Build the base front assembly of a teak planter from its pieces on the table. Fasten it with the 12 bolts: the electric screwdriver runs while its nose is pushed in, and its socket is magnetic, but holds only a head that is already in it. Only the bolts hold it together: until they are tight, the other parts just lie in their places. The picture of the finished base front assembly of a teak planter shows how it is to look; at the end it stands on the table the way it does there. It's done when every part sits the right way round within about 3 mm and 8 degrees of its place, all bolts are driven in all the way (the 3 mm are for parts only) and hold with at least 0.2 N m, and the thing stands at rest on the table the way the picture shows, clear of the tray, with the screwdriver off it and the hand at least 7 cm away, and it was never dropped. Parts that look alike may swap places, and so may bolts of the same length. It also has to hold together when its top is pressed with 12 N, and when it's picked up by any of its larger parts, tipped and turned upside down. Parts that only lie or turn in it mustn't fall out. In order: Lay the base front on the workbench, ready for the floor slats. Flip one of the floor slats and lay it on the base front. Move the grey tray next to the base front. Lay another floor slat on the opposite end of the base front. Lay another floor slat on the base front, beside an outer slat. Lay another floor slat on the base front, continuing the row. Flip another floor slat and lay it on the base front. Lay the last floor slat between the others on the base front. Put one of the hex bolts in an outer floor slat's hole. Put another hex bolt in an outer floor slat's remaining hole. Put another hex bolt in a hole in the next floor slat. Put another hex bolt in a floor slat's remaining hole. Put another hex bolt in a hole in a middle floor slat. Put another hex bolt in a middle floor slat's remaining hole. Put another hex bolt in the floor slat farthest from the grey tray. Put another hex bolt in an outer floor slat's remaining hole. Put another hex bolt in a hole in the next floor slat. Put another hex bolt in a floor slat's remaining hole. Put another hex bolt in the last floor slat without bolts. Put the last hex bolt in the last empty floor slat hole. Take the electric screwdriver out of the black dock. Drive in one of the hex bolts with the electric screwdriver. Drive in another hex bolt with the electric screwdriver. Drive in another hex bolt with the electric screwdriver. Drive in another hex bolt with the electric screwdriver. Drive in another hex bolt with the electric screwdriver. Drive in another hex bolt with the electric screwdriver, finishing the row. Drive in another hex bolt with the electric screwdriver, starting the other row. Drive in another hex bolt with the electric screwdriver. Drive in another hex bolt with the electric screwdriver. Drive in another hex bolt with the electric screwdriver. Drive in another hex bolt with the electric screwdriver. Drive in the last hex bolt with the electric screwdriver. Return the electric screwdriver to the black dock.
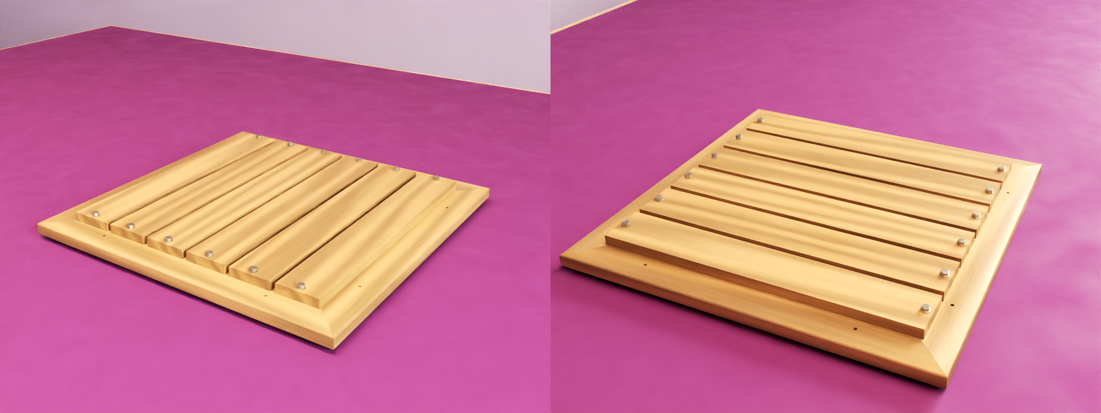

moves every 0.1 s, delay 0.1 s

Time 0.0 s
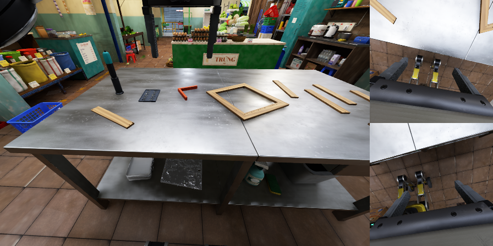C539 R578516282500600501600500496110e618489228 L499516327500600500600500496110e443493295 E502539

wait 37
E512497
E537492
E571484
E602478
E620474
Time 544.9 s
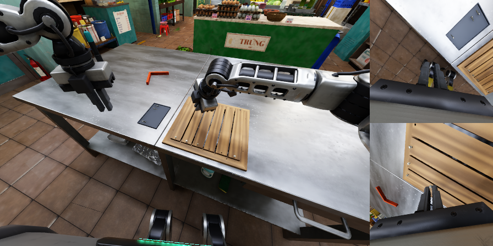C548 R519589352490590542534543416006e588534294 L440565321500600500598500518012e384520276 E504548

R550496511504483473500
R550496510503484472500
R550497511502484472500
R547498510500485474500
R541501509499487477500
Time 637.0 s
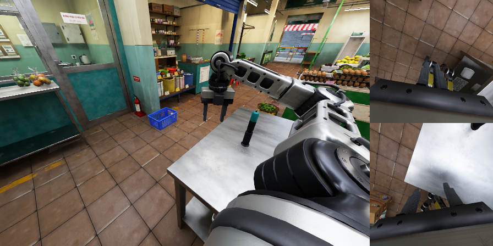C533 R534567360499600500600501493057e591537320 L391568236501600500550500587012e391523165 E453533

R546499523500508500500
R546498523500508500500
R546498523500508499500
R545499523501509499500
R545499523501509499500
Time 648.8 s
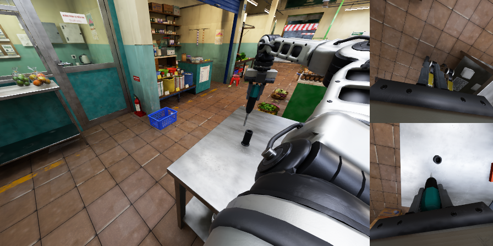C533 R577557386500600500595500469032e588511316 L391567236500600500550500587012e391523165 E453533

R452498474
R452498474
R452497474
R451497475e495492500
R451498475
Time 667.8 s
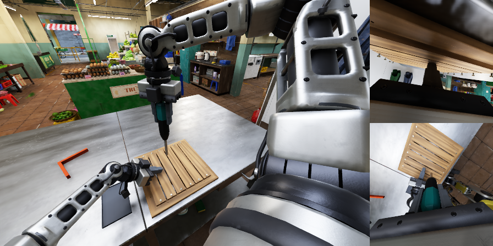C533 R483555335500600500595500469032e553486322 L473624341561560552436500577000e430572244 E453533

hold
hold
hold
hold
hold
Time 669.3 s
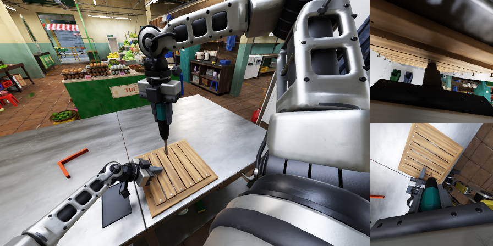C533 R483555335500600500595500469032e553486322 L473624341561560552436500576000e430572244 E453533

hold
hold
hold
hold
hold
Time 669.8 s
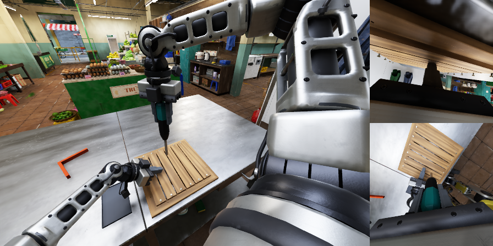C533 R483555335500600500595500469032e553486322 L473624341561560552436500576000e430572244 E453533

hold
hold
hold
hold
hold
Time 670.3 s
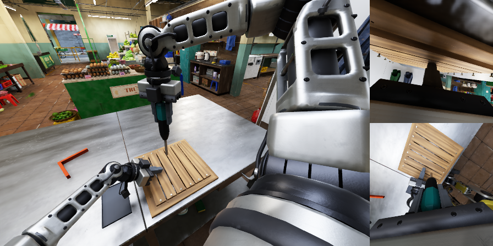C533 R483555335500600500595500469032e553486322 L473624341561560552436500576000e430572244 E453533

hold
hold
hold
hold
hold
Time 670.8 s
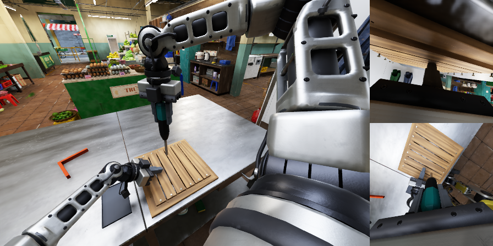C533 R483555335500600500595500469032e553486322 L473624341561560552436500576000e430572244 E453533

hold
hold
hold
hold
hold
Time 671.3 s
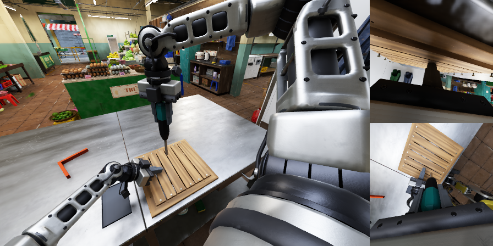C533 R483555335500600500595500469032e553486322 L473624341561560552436500576000e430572244 E453533

hold
hold
hold
hold
R499501498500498500500
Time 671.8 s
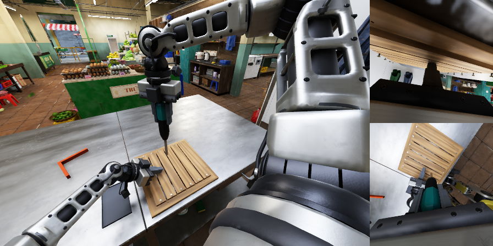C533 R483555335500600500595500469032e553486322 L473624341561560552436500577000e430572244 E453533

R498504494500495500500
R496509488500490500500
R494514483500486500500e495506508
R492517479500483500500e493509511
R492518477500482500500
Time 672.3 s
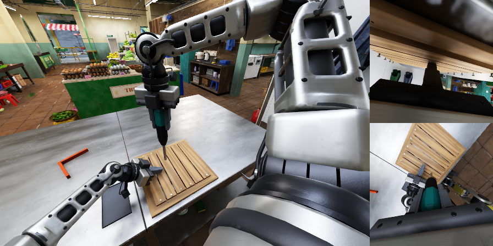C533 R482559330500600501598500482032e552487324 L473624341561560552436500576000e430572244 E453533

R492518476500482500500
R492518476499481500500
R492519477499481500500e486511510
R492519477500481500500
R492518477500481500500e483511510
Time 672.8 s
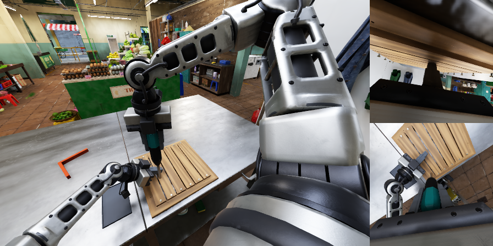C533 R477570318500600500599500516032e545491328 L473624341561560552436500576000e431572244 E453533

R492517477500482500500e482513510
R492516479499483500500
R493513482499486500500
R495508488500491500500
R498504494500495501500
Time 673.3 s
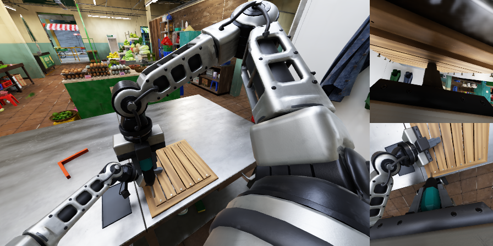C533 R473579306500600500589500546032e534495331 L473624341561560552436500576000e431572244 E453533

R500501498
hold
R500500500
R500499500
hold
hold
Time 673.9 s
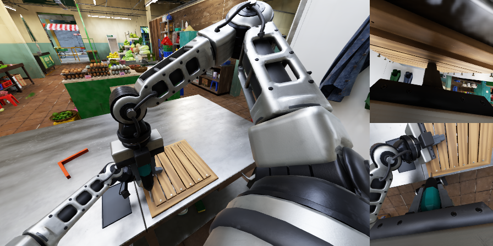C533 R473580304499600500586501550032e533495331 L473624341561560552436500576000e431572244 E453533

R499499501
hold
hold
hold
hold
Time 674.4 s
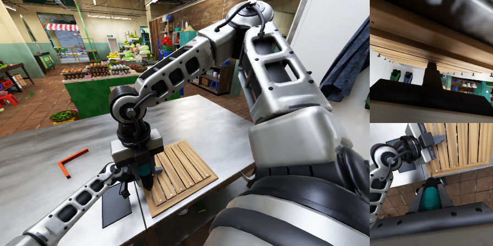C533 R473580304499600500586501550032e533495331 L473624341561560552436500576000e431572244 E453533

hold
hold
hold
hold
hold
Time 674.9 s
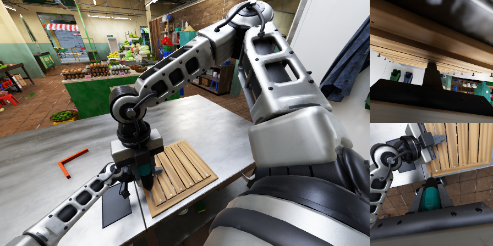C533 R473580304499600500586501550032e533495331 L473624341561560552436500576000e431572244 E453533

hold
hold
hold
hold
hold
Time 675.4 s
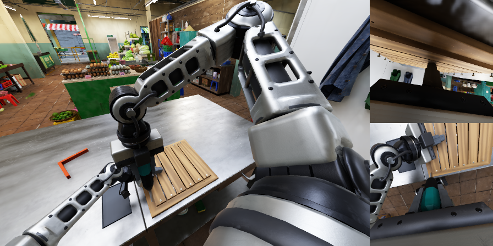C533 R473580304499600500586501550032e533495331 L473624341561560552436500576000e431572244 E453533

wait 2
R501500501
R503500502
R506502503
R511505506
R513507507
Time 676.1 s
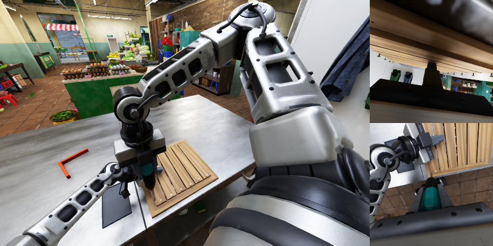C533 R475582306499600500586501550032e536496332 L473624341561560552436500576000e431572244 E453533

R511508506
R507507504
R503504502
R501501501
hold
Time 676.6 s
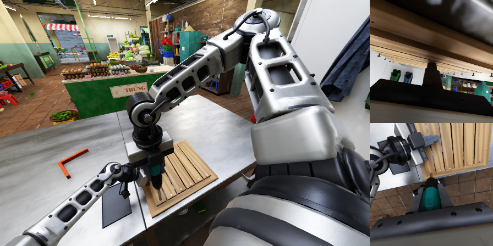C533 R479585308499600500586501550032e538498333 L473624341561560552436500576000e431572244 E453533

hold
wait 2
Re495488493
hold
R499500500
R500503500
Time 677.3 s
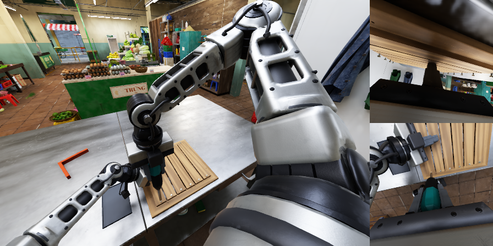C533 R479585308499600500587501550032e537495332 L473625341561560552436500576000e431572244 E453533

R500503500
R500503500
R500503500
R500502500
R500501500
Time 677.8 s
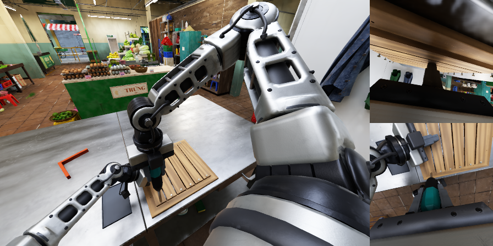C533 R478587308499600500586501550032e536496332 L473625341561560552436500576000e431572244 E453533

R500502500
R500503500
R500504500
hold
hold
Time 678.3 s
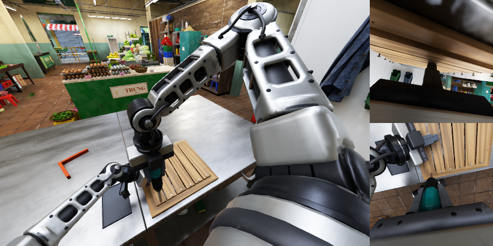C533 R478588308499600501586500550032e536496332 L473625341561560552436500576000e431572244 E453533

R500503501
hold
hold
R500503500
hold
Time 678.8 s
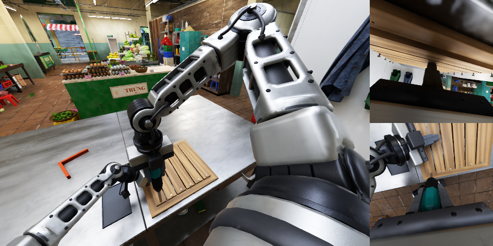C533 R478588308499600500586500550032e535496332 L473625341561560552436500576000e431572244 E453533

hold
R500504501
hold
hold
hold
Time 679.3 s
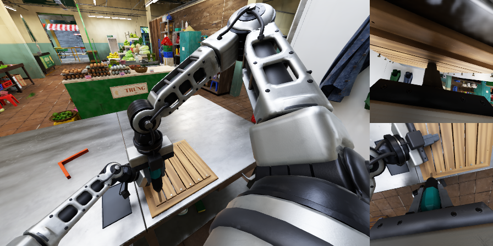C533 R478589308499600500586500550032e535496332 L473625341561560552436500576000e431572244 E453533

R500503500500500500500
hold
hold
R501504501
hold
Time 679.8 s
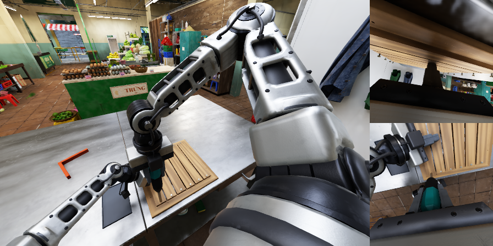C533 R478589308500600501586500550032e535496332 L473625341561560552436500576000e431572244 E453533

hold
hold
hold
hold
R500504500
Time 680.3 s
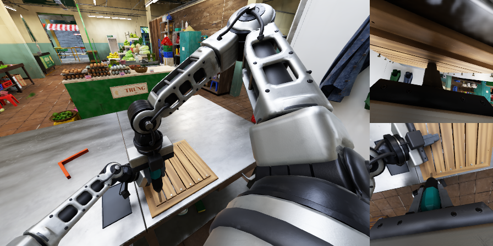C533 R478589308499600500586500550032e535496332 L473625341561560552436500576000e431572244 E453533

hold
hold
hold
hold
R501504501
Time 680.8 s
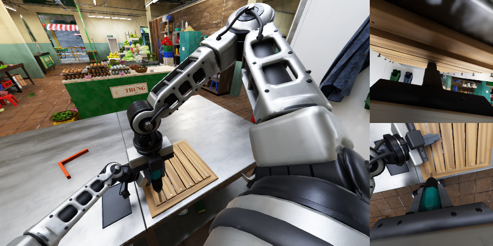C533 R478589308500600501586500550032e535496332 L473625341561560552436500576000e431572244 E453533

hold
hold
hold
hold
R500504500
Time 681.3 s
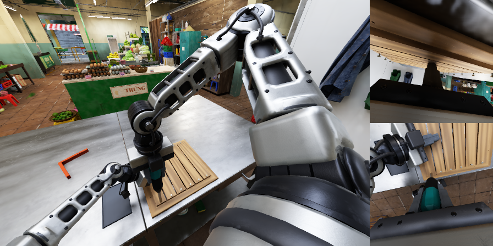C533 R478589308499600500586500550032e535496332 L473625341561560552436500576000e431572244 E453533

hold
hold
hold
hold
hold
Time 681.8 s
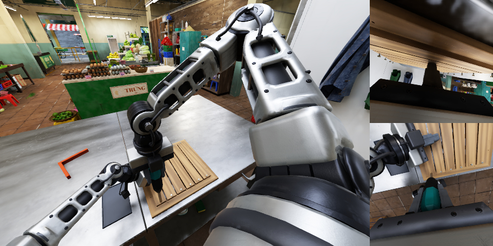C533 R478589308499600501586500550032e534496332 L473625341561560552436500576000e431572244 E453533

R501504501
hold
hold
hold
hold
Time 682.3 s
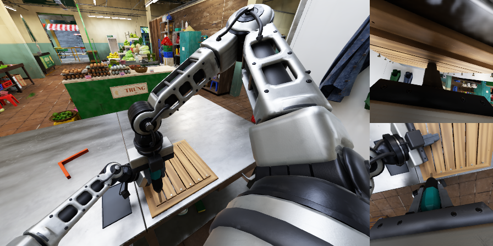C533 R478589308499600500586500550032e535497332 L473625341561560552436500576000e431572244 E453533

hold
R500504500
hold
hold
hold
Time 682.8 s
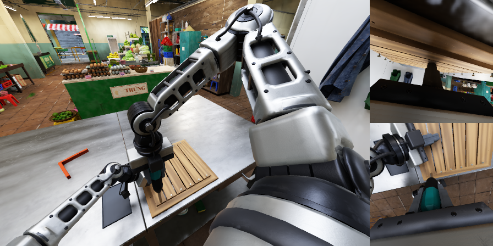C533 R478590308499600501586500550032e534496332 L473625341561560552436500576000e431572244 E453533

hold
hold
R501504501
hold
hold
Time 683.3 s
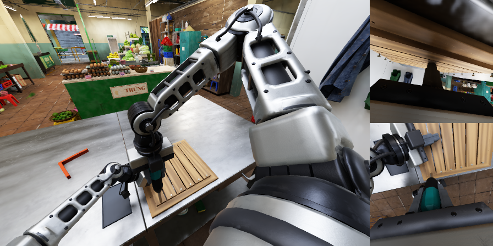C533 R478590308499600500586500550032e535497333 L473625341561560552436500576000e431572244 E453533

hold
R500504500
hold
hold
hold
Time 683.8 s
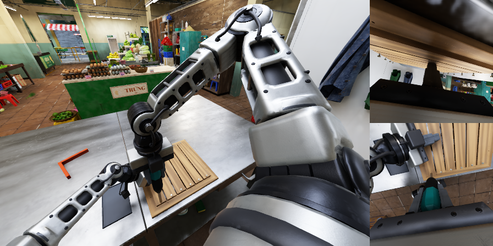C533 R478590308499600501586500551032e534497332 L473625341561560552436500576000e431572244 E453533

hold
R501504501
hold
hold
hold
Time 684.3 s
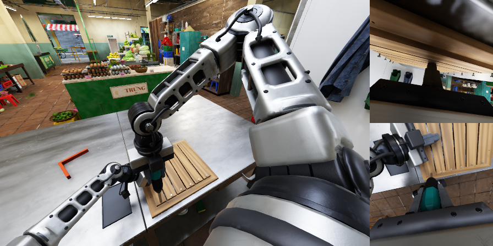C533 R478590308499600500586500550032e535497333 L473625341561560552436500576000e431572244 E453533

hold
hold
Re485477483
hold
hold
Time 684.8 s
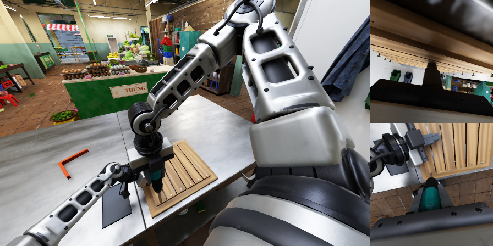C533 R478590308499600500586501551032e533493330 L473625341561560552436500576000e431572244 E453533

hold
L499504500
hold
hold
hold
